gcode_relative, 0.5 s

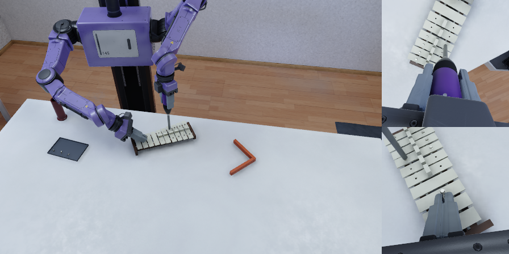R 566 144 48, 0 74 -67, 100 0 0, 2. L 499 253 191, 2 -2 -100, -82 -57 0, 37. Base. Camera 1466 341 1040, -70 1 -72, 2 100 -1

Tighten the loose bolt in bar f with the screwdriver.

T1 G91 G1 X0.0 Y0.0 Z0.0 A0.0 B0.0 C0.0 S0.0
T2 G91 G1 X-2.5 Y-1.6 Z-0.4 A0.0 B0.0 C0.0 S27.1
